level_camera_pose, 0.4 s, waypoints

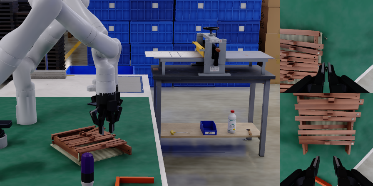R -127 532 1565, 0 100 0, 81 0 59, 36. L -130 558 1801, 0 100 0, 77 0 63, 6. Camera 669, 0 24 97, 100 0 0
R468633641500600500581500559036 L468640700500600500577500563006

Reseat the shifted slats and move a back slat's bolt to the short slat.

L475633690478597487549522584000
